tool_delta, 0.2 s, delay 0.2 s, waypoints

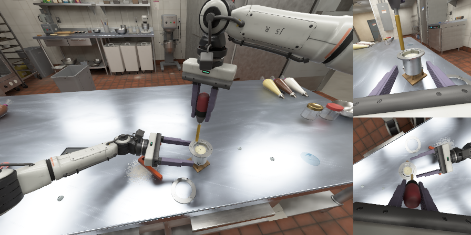R 80 262 356, -2 100 4, -89 -3 46, 36. L 50 438 341, 98 18 0, 0 0 -100, 86. Base. Head 0 37. Camera 502, 0 61 79, 100 0 0

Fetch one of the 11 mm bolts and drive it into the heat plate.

R494493514501500500490 L504501546500501500500 B500500500
